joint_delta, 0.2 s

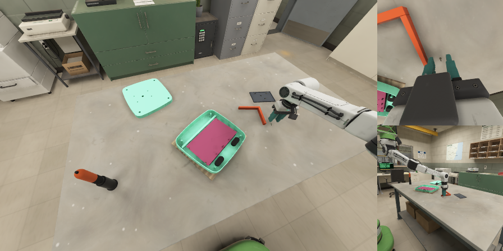R joints 75 68 -100 67 73 -72 19, 757 -440 800, 1 0 -100, -39 -92 -1, 30. Torso joints 480. Base. Head -20 56. Camera 509 171 1389, 52 -19 -83, -34 -94 0

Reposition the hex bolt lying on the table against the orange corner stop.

R499501500498500500498500
